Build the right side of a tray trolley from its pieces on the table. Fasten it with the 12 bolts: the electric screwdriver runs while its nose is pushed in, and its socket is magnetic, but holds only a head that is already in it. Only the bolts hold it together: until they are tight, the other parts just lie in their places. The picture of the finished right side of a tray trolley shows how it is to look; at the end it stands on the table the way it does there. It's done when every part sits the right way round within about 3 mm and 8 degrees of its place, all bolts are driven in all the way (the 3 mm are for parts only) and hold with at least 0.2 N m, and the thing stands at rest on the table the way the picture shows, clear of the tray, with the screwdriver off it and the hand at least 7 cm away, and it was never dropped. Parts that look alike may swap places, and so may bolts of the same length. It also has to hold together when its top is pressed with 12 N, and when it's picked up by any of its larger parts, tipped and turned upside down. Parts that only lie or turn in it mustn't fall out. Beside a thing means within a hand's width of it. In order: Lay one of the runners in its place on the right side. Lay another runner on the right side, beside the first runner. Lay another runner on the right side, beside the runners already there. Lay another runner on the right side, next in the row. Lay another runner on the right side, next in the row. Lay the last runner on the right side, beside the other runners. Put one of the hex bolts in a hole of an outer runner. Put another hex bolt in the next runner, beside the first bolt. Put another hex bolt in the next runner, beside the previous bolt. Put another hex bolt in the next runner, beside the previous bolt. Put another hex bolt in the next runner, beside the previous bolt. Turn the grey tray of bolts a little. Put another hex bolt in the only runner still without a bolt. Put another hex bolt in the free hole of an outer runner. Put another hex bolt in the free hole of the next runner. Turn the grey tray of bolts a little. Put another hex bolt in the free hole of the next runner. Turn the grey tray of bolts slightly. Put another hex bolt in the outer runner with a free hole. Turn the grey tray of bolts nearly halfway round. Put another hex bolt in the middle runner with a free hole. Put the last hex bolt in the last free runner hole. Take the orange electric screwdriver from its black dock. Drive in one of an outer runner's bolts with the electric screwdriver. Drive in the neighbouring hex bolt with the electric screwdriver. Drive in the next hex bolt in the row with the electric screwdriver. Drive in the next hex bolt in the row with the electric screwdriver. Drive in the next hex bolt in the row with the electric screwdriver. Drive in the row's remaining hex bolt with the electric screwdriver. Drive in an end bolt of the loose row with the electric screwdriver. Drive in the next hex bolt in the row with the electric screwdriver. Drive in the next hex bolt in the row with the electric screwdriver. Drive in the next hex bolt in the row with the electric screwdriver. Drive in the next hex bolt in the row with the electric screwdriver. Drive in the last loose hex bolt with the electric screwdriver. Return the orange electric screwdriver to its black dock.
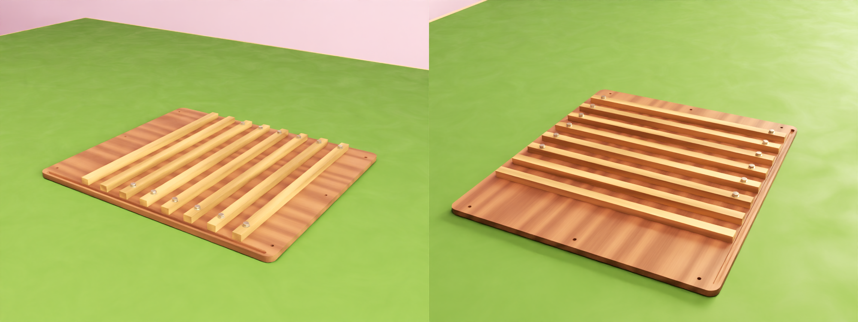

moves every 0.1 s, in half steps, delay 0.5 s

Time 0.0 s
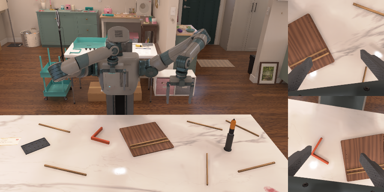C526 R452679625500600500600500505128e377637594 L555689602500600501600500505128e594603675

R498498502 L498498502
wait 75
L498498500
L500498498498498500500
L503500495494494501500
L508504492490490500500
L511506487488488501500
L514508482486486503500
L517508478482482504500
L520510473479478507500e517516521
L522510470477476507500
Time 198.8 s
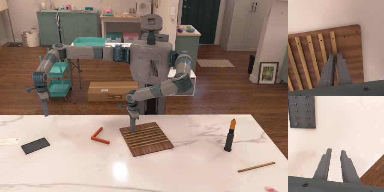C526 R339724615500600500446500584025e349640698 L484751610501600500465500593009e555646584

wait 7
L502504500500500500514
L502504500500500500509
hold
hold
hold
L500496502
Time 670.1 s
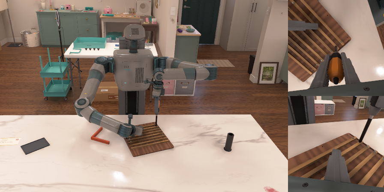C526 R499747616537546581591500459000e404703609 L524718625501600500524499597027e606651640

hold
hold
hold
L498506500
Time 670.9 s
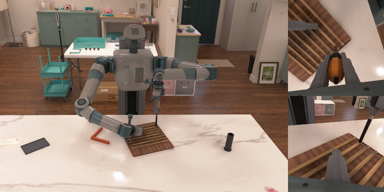C526 R499747616537546581591500459000e404703609 L524718625500600501524499597027e607651640

hold
hold
L498506498
hold
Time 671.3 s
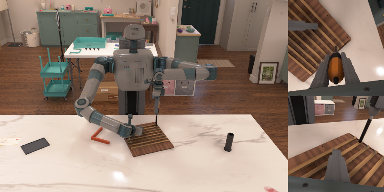C526 R499747616537546581591500459000e404703609 L524719625501600500524499597027e607651640

L498506500
L498506500
hold
hold
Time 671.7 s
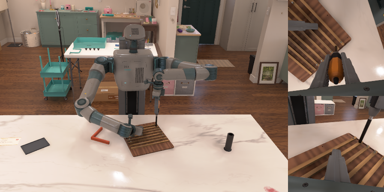C526 R499747616537546581591500459000e404703609 L524719625501600500524499597027e607651640

L498506500
hold
L498506500
hold
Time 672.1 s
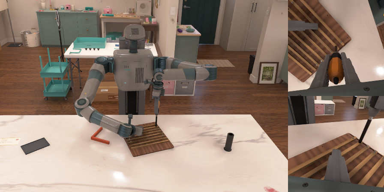C526 R499747616537546581591500459000e404703609 L524719625501600501524499597027e606651640

hold
hold
hold
hold
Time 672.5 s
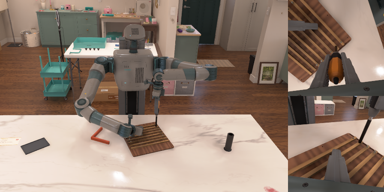C526 R499747616537546581591500459000e404703609 L524719625501600500524499597027e606651640

hold
hold
L498504500
L500498500
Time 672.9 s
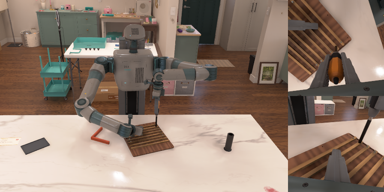C526 R499747616537546581591500459000e404703609 L524719625501600500524499597027e606651640

L500490500
L498484500
R498504502 L499478496
R498498502 L504472491
R503492493 L512476483e509486510
R509488477 L522482472
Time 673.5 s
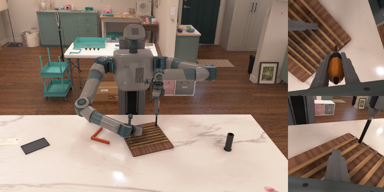C526 R499747616537546581591500459000e404703609 L524719625501600500524499597027e606651640

R515488466 L527486467
R513498468 L524492472
R508508480 L516494480
R502512491
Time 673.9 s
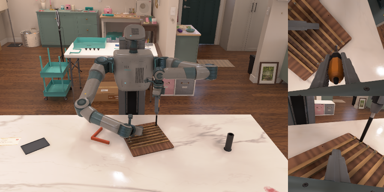C526 R499747616537546581591500459000e404703609 L524716624500600500525500597027e607650641

R500510498
L498498502
hold
hold
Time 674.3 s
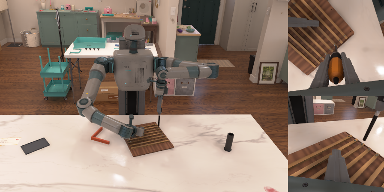C526 R501745611537546581591500459000e409702608 L529714618500600500524500597027e609649643

hold
hold
hold
hold
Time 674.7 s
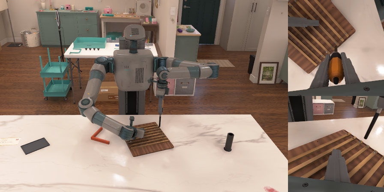C526 R501747610537546581591500459000e411702608 L530713617500600500524500597027e610649644

hold
hold
hold
hold
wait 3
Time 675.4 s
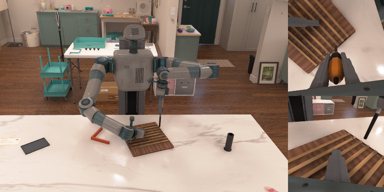C526 R501747610537546581591500459000e411702608 L530714617500600500524500597027e610649644

hold
hold
hold
hold
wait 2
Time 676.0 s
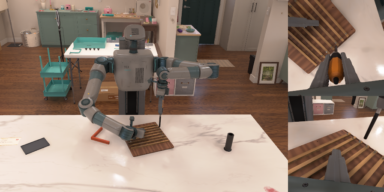C526 R501747610537546581591500459000e411702608 L530714617500600500524500597027e610649644

hold
hold
hold
hold
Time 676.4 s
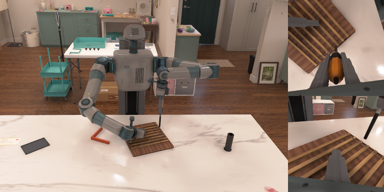C526 R501747610537546581591500459000e411702608 L530714617500600500524500597027e610649644

L495498503
L491500504
L487502505
L484504504
L484504504
L488504503
L492504502
L496504501
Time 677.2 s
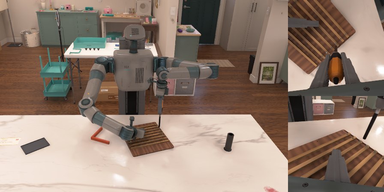C526 R501747610537546581591500459000e411702608 L529714617500600500524500597027e609649643

L498504502
L498504502
L498504502
hold
